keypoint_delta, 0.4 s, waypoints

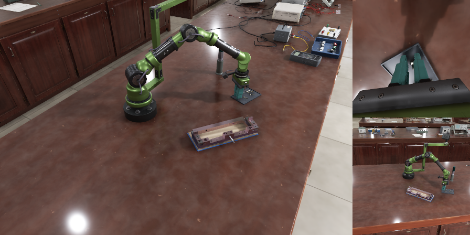R 321 793 1154, 0 100 0, -30 -1 95, 16. Camera 1572, -1 63 77, 100 2 0

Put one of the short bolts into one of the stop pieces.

R500504500495500515505500485
